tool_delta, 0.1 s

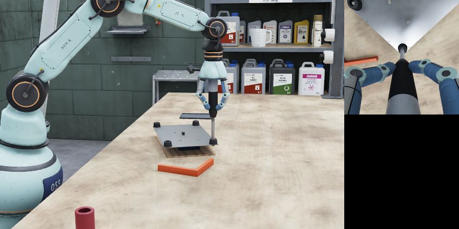R 131 313 1582, -1 100 -2, 91 1 41, 24, tips 0 -19 146, 19 10 146, -17 10 146. Base. Camera 1244, 0 21 98, 100 1 0

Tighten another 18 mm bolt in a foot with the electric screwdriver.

R500500499500500500485t500527483i465481472m534480472 B500500500
